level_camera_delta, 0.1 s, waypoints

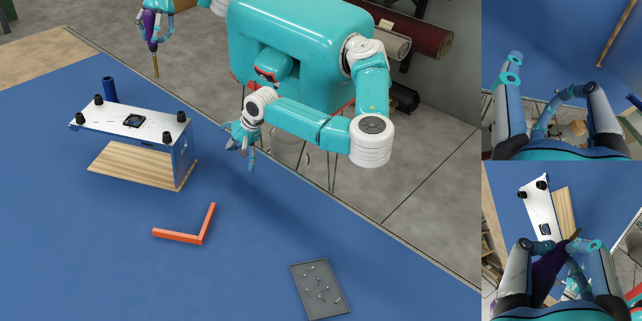R -240 576 1158, -23 90 -38, 94 30 15, 24, tips 0 -21 121, 17 0 118, 0 16 118, -21 0 120. L -8 833 995, -30 91 27, -77 -6 -64, 0, tips 0 5 111, 76 0 122, 0 -5 111, -75 0 122. Base. Camera 910, 0 66 75, 100 -1 0

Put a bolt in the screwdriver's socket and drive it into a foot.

R531497467500500500485t499524485i485489491m489485491r535492472 L504492487528459498500t500495496i500500500m500509493r499500500 B500500500
